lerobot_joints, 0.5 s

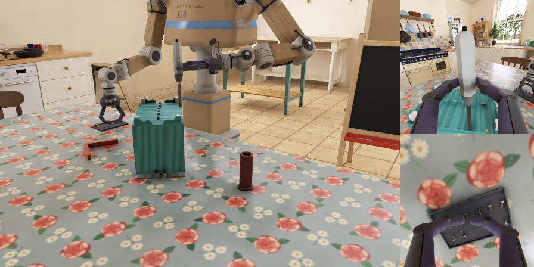R joints 12 -1 0 70 4 -82 23, 373 -282 11, 0 0 -100, 89 -46 0, 7, tips 0 -12 130, 0 11 130. L joints -16 39 -5 119 -19 3 125, 419 216 329, 78 -63 -7, -63 -78 0, 23, tips 0 20 145, 0 -19 146. Torso joints 636. Base. Camera 1268 1015 494, -72 -61 -33, -64 77 -1
{"right_j1.pos": 12.1, "right_j2.pos": -0.6, "right_j3.pos": 0.1, "right_j4.pos": 70.5, "right_j5.pos": 4.4, "right_j6.pos": -82.3, "right_j7.pos": 23.2, "right_grip.pos": 6, "right_thumb_x.pos": 0.0, "right_thumb_y.pos": -12.5, "right_thumb_z.pos": 129.5, "right_index_x.pos": 0.0, "right_index_y.pos": 11.5, "right_index_z.pos": 130.4, "left_j1.pos": -15.5, "left_j2.pos": 39.4, "left_j3.pos": -5.3, "left_j4.pos": 118.7, "left_j5.pos": -18.9, "left_j6.pos": 3.2, "left_j7.pos": 125.1, "left_grip.pos": 18, "left_thumb_x.pos": 0.0, "left_thumb_y.pos": 20.3, "left_thumb_z.pos": 145.4, "left_index_x.pos": 0.0, "left_index_y.pos": -19.4, "left_index_z.pos": 146.1, "t1.pos": 635.9, "forward.pos": 0.0, "left.pos": 0.0, "turn_left.pos": 0.0}

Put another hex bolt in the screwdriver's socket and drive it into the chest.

{"right_j1.pos": 12.1, "right_j2.pos": -0.6, "right_j3.pos": 0.1, "right_j4.pos": 70.5, "right_j5.pos": 4.4, "right_j6.pos": -82.4, "right_j7.pos": 23.2, "right_grip.pos": 6, "right_thumb_x.pos": 0.0, "right_thumb_y.pos": -12.6, "right_thumb_z.pos": 129.7, "right_index_x.pos": 0.0, "right_index_y.pos": 11.6, "right_index_z.pos": 130.3, "left_j1.pos": -15.6, "left_j2.pos": 38.3, "left_j3.pos": -4.7, "left_j4.pos": 117.9, "left_j5.pos": -20.3, "left_j6.pos": 3.3, "left_j7.pos": 124.3, "left_grip.pos": 6, "left_thumb_x.pos": 0.0, "left_thumb_y.pos": -5.4, "left_thumb_z.pos": 133.9, "left_index_x.pos": 0.0, "left_index_y.pos": 20.1, "left_index_z.pos": 122.4, "t1.pos": 635.6, "forward.pos": 0.0, "left.pos": 0.0, "turn_left.pos": 0.0}
